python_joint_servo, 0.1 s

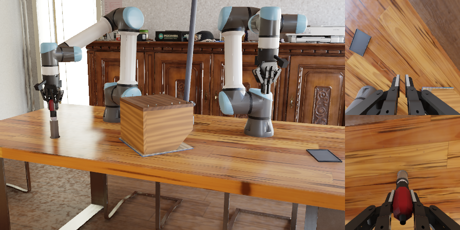R joints -30 -3 122 119 90 -25, 494 -517 162, 1 1 -100, -10 -99 -1, 30. L joints -26 -12 107 96 90 22, 482 480 301, 0 0 -100, 75 -67 0, 10. Camera 1868 603 491, -92 -33 -22, -34 94 0
right.servo_j([-0.531, -0.057, 2.121, 2.071, 1.570, -0.431])
right.gripper.move(0.030)
left.servo_j([-0.460, -0.201, 1.870, 1.669, 1.573, 0.382])
left.gripper.move(0.010)

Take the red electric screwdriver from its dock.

right.servo_j([-0.530, -0.087, 2.078, 2.001, 1.572, -0.430])
right.gripper.move(0.001)
